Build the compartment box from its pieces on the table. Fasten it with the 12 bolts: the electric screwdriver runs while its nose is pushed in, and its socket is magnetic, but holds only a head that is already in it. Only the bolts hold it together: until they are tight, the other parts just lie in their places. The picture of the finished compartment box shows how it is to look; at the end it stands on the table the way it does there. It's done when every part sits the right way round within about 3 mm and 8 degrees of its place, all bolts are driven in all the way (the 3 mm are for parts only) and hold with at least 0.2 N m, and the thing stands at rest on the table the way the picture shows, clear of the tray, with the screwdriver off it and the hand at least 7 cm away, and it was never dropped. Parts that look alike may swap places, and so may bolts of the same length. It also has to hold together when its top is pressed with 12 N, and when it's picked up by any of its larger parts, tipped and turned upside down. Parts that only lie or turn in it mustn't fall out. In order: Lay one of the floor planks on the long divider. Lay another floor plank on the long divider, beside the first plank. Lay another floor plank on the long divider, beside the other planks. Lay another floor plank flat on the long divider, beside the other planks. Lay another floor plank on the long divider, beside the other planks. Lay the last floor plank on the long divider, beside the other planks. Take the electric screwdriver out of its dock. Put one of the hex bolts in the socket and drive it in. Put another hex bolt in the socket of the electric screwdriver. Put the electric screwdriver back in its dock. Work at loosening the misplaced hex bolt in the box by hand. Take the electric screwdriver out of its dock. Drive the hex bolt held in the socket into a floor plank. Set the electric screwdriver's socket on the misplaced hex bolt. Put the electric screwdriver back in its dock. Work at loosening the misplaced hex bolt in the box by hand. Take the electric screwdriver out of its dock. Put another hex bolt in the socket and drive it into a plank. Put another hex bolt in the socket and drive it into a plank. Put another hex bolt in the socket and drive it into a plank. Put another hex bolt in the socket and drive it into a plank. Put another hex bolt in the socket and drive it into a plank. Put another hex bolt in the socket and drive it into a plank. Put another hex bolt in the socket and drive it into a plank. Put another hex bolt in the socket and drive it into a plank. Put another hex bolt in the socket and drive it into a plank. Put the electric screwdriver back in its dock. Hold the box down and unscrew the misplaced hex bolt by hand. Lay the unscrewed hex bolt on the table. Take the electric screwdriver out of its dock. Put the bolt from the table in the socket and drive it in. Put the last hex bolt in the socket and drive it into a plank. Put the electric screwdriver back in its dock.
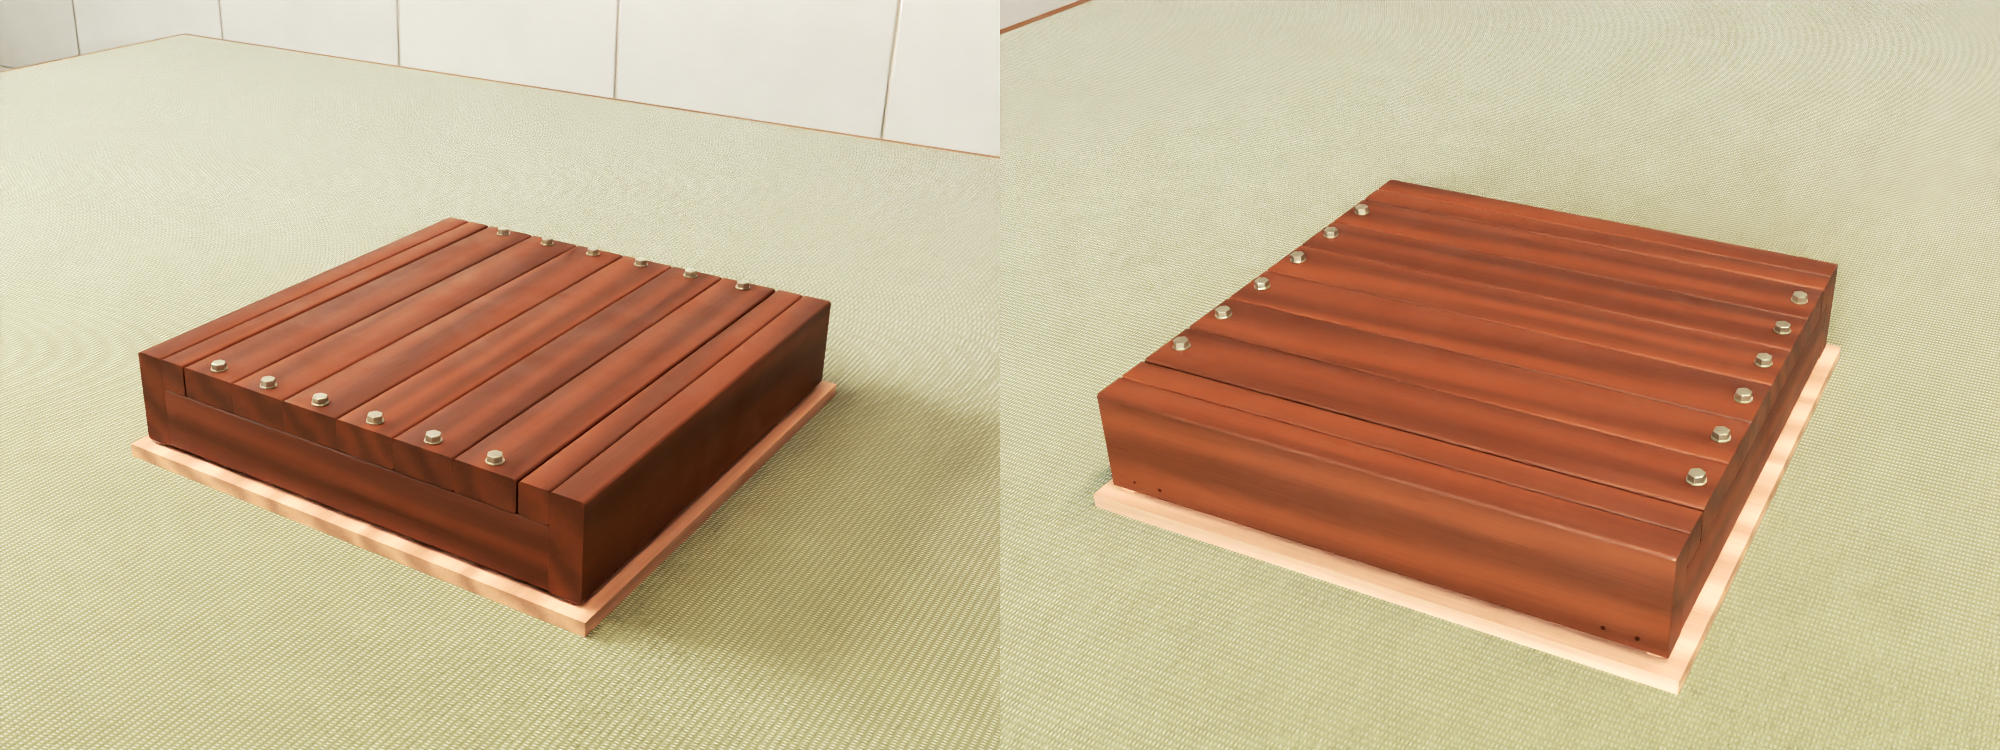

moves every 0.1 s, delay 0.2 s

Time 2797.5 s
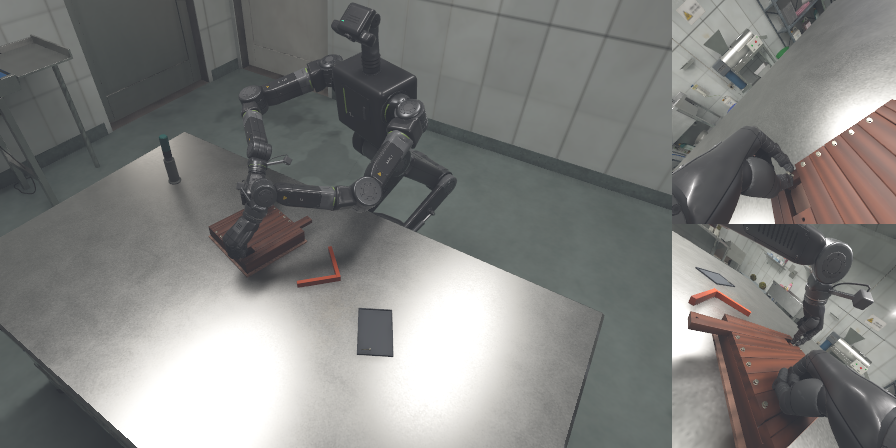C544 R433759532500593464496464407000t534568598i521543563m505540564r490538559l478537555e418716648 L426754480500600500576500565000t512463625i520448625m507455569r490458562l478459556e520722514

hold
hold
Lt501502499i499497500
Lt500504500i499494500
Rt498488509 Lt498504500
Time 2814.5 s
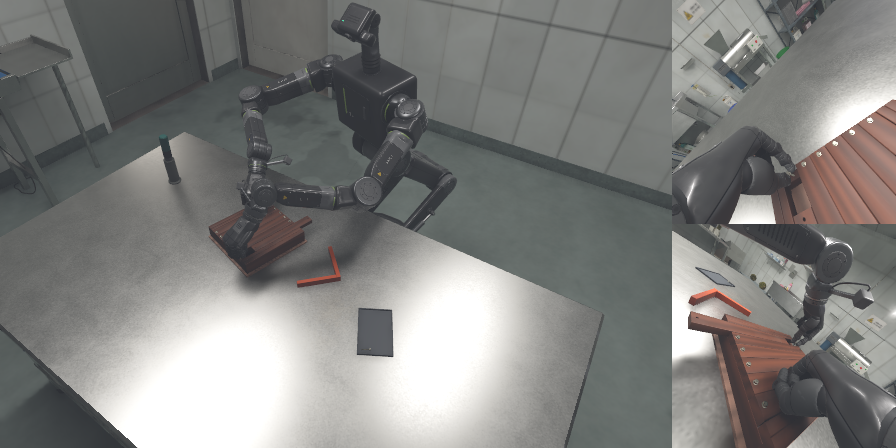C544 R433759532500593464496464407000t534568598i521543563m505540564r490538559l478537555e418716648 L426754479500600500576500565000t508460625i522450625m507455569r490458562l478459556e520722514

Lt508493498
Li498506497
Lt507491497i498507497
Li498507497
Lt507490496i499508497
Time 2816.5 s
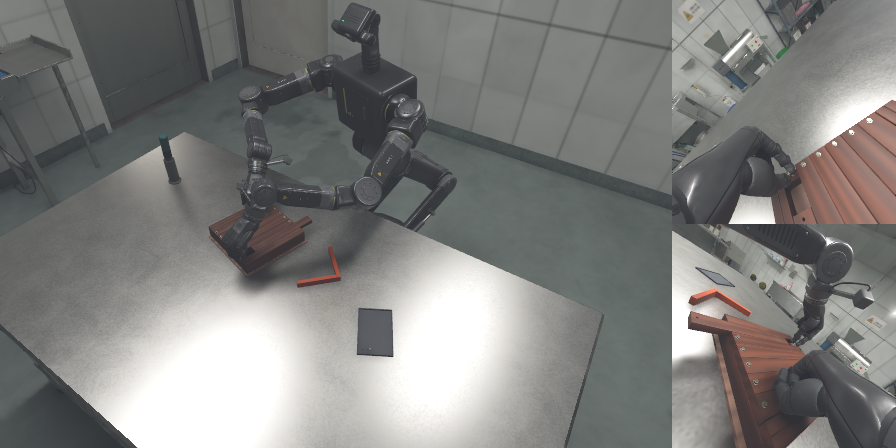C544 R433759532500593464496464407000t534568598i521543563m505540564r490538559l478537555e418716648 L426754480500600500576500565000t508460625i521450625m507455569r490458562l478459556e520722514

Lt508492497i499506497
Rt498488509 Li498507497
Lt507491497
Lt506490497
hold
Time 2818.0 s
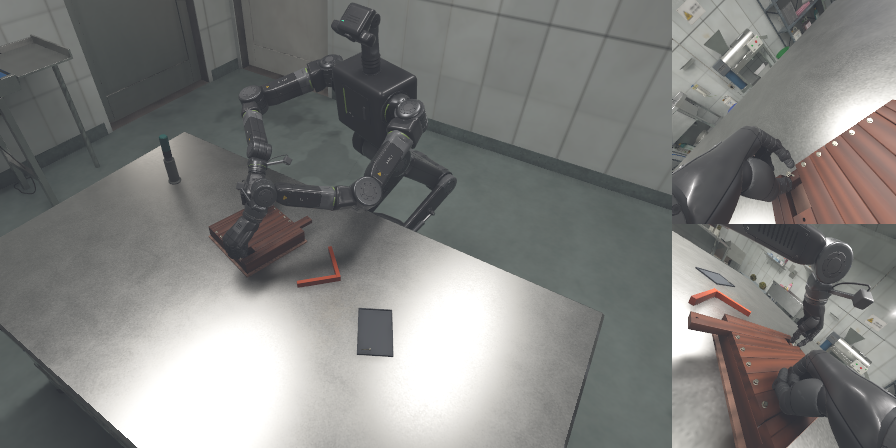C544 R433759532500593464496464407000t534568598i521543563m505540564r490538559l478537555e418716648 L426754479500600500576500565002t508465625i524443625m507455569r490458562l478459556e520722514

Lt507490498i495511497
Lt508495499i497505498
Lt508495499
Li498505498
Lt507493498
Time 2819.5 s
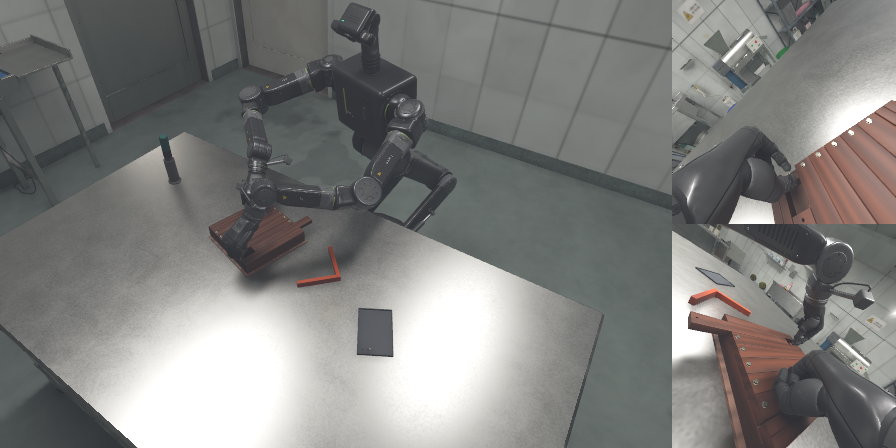C544 R433759532500593464495464407000t534568598i521543563m505540564r490538559l478537555e418716648 L426754480500600500576500565001t517466625i516444625m507455569r490458562l478459556e520722514

Lt491496500i509503500
Lt492495500i507505500
Lt498494499i502506499
Lt503492499i497508498
Lt507490498i495510497
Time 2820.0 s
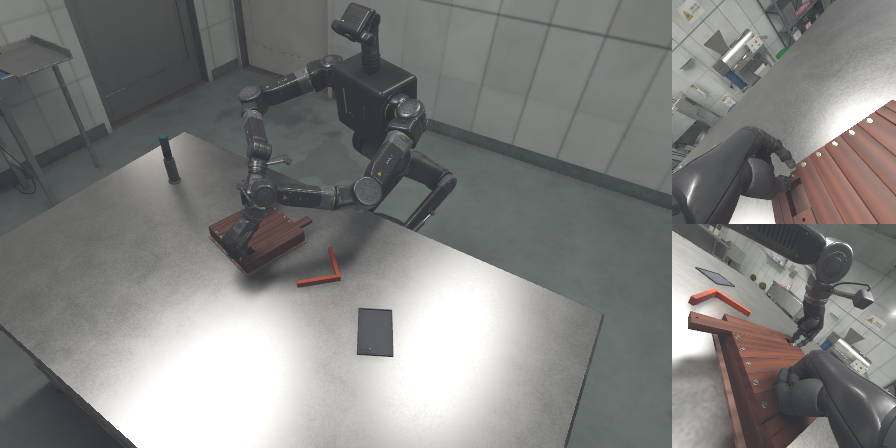C544 R433759532500593464496464407000t534568598i521543563m505540564r490538559l478537555e418716648 L426754480500600500576500565000t507465625i525444625m507455569r490458562l478459556e520722514

Lt508494499i496506498
Lt508495499
Lt508494499
Lt507493498
Lt506492498i498506498
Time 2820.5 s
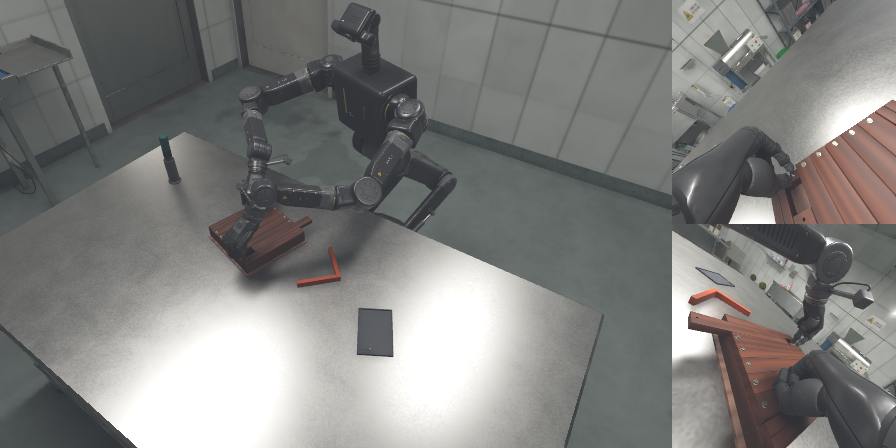C544 R433759532500593464496464407000t534568598i521543563m505540564r490538559l478537555e418716648 L426754480500600500576500565000t510462625i521448625m507455569r490458562l478459556e520722514

Lt507491497i498506497
Li498507497
hold
Lt505489496
Lt501500499i499499500
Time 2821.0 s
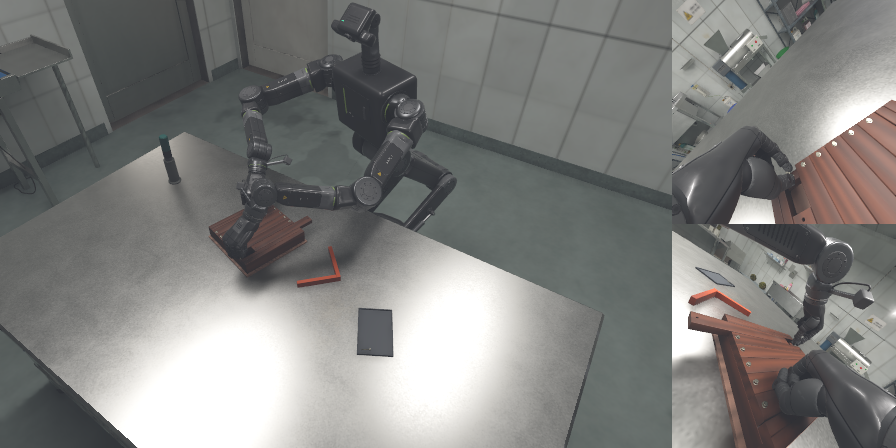C544 R433759532500593464495464407000t534568598i521543563m505540564r490538559l478537555e418716648 L426754480500600500576500565000t515463625i518447625m507455569r490458562l478459556e520722514

Lt499503499i498496500
Lt498505500i499494500
Lt497503500i501496500
Lt494501500i505498500
Lt491497500i508502500
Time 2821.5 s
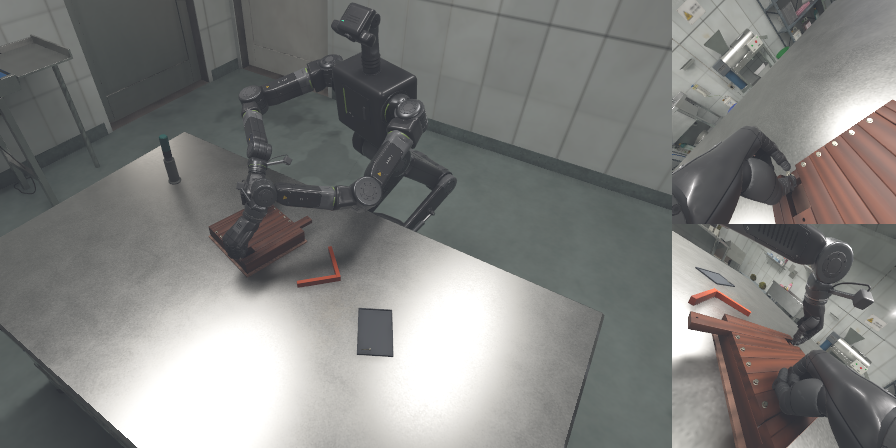C544 R433759532500593464495464407000t534568598i521543563m505540564r490538559l478537555e418716648 L426754479500600500576500565003t516467625i516443625m507455569r490458562l478459556e520722514

Rt499489510 Lt491495500i508505500
Lt495494500i504506500
Lt501493500i499507499
Lt505491498i495510497
Lt508490498i495511497
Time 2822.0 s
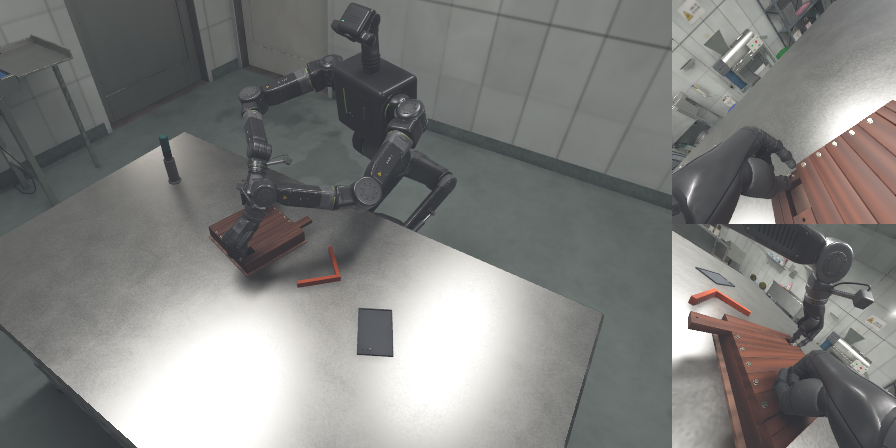C544 R433759532500593464496464407000t534568599i521543563m505540564r490538559l478537555e418716648 L426754479500600500576500565000t507463625i526445626m507455569r490458562l478459556e520722514

Lt508495499i497505499
Rt498488509 Li498504498
Lt508494498
Lt508493498i498506497
Lt507492497i498506497
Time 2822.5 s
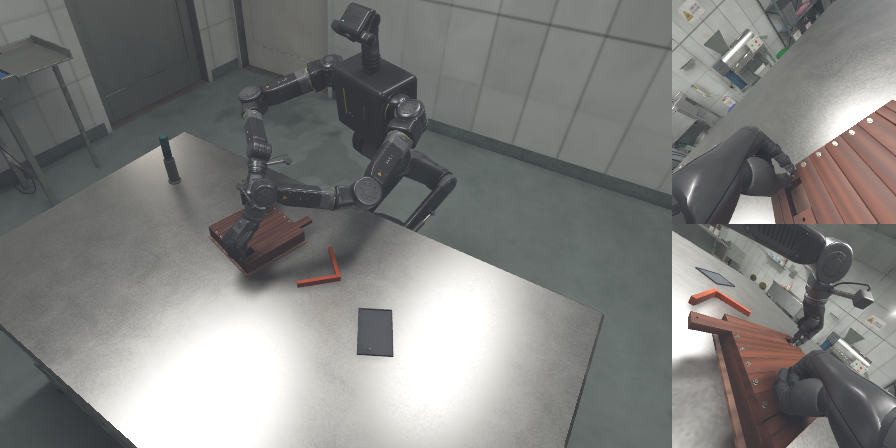C544 R433759532500593464496464407000t534568598i521543563m505540564r490538559l478537555e418716648 L426754480500600500576500565000t510462625i521449625m507455569r490458562l478459556e520722514

Lt507491497i498507497
Li498507497
hold
Lt504489497
Lt500501499i500498500
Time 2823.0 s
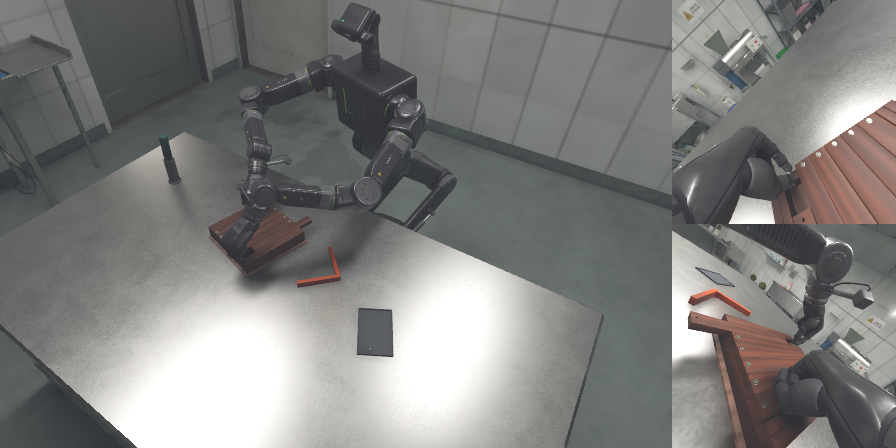C544 R433759532500593464495464407000t534568598i521543563m505540564r490538559l478537555e418716648 L426754480500600500576500565000t515463625i517447625m507455569r490458562l478459556e520722514

Lt499504499i499495500
Li500495500
Lt496502500i503497500
Lt492499500i507500500
Lt490496500i508504500
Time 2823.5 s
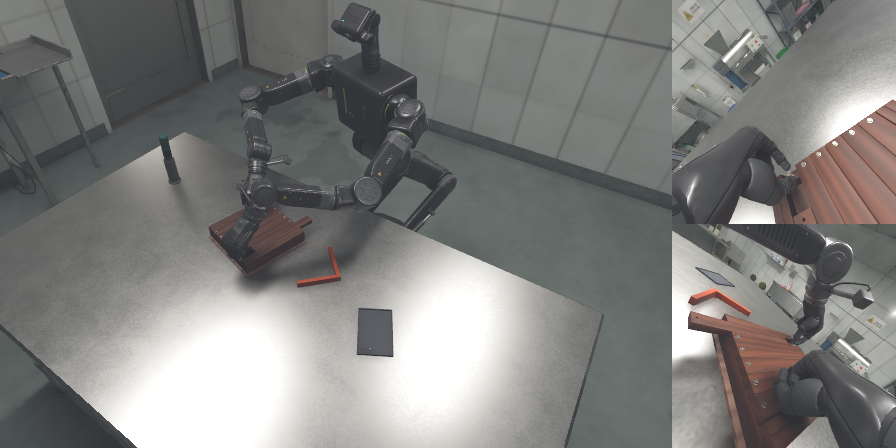C544 R433759532500593464496464407000t534568598i521543563m505540564r490538559l478537555e418716648 L426754479500600500576500565003t516467624i516442625m507455569r490458562l478459556e520722514

Lt493494500i506505500
Lt499494500i501506499
Lt504491499i497508498
Lt507490498i495510497
Lt509494499i497506498
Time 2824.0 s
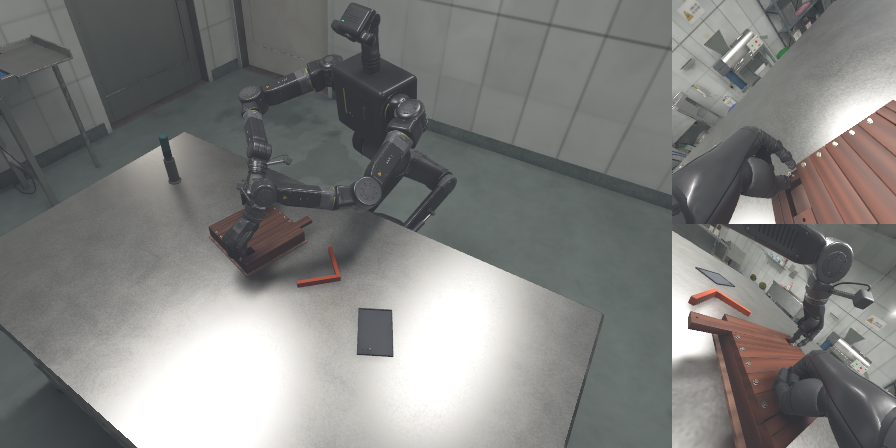C544 R433759532500593464496464407000t534568598i521543563m505540564r490538559l478537555e418716648 L426754479500600500576500565000t507462625i525447625m507455569r490458562l478459556e520722514

Lt508495499
L500499500i498505498
Rt498487510 Lt507493498
Lt507492497i498506497
Lt507491497i498506497
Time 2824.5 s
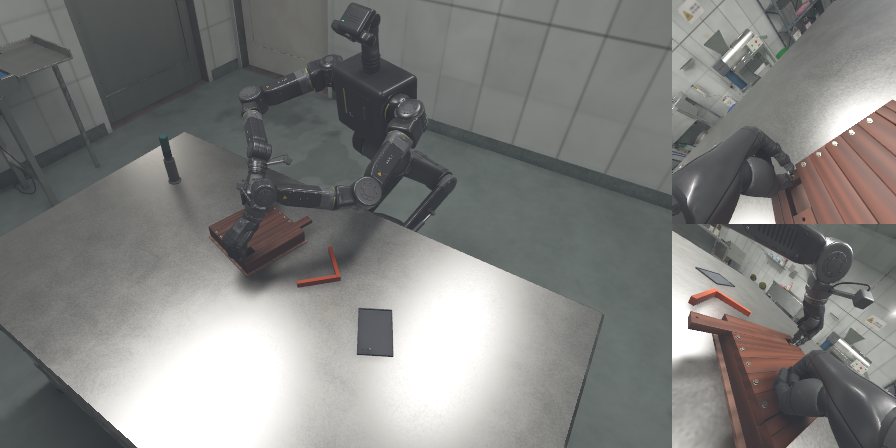C544 R433759532500593464496464407000t534568598i521543563m505540564r490538559l478537555e418716648 L426754480500600500576500565000t511462625i521449625m507455569r490458562l478459556e520722514

Li498507497
Lt506490497
hold
Lt500500499i499499500
Lt499503499i499496500
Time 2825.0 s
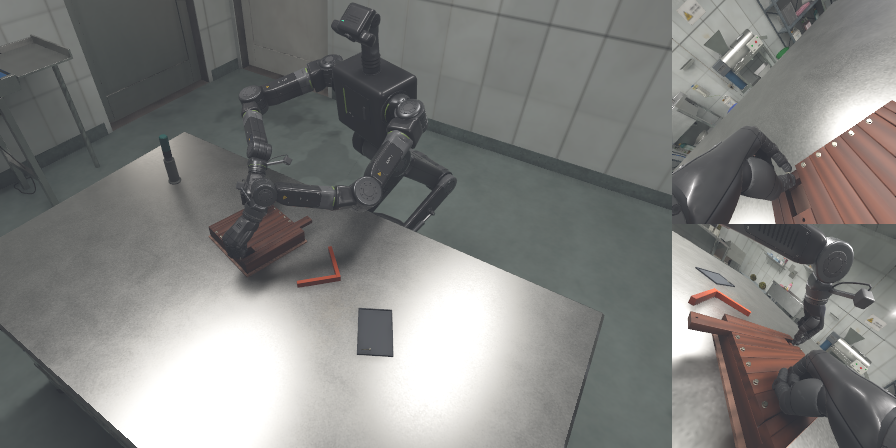C544 R433759532500593464495464407000t534568598i521543563m505540564r490538559l478537555e418716648 L426754480500600500576500565000t516463625i517447625m507455569r490458562l478459556e520722514

Lt498505500i499494500
Lt497503500i502496500
Lt493500500i505499500
Lt490497500i508503500
Lt491495500i507505500
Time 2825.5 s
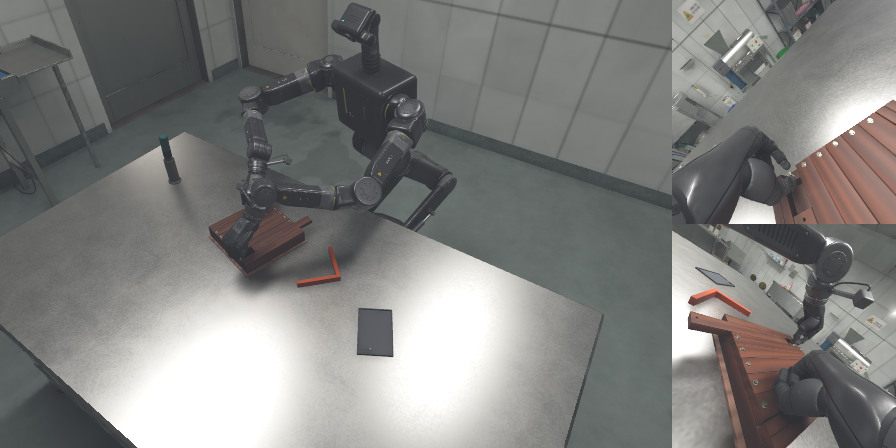C544 R433759532500593464496464407000t534568598i521543563m505540564r490538559l478537555e418716648 L426754479500600500576500565004t514467625i517442625m507455569r490458562l478459556e520722514

Lt497494500i504505500
Lt503492499i499507499
Lt506490498i495510497
Lt507491498i495510497
Lt508495499i497505498
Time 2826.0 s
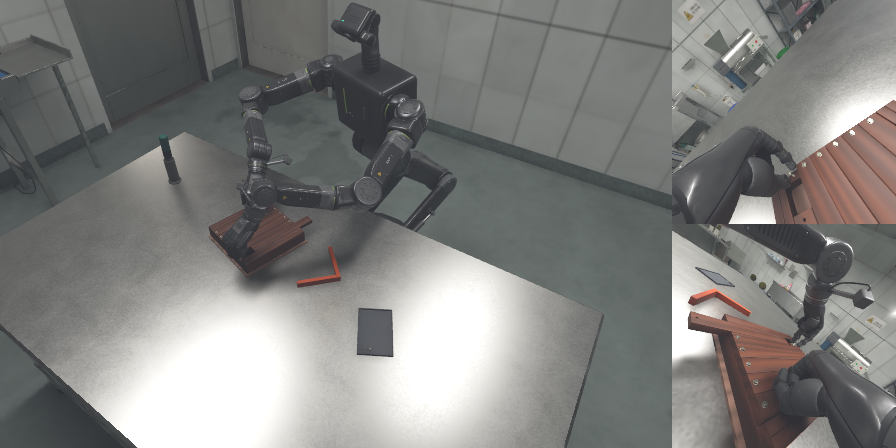C544 R433759532500593464496464407000t534568598i521543563m505540564r490538559l478537555e418716648 L426754479500600500576500565000t508461625i524449625m507455569r490458562l478459556e520722514

Li499504498
Li499504498
Lt508493498i498505498
Li498506497
Lt508492497i498507497
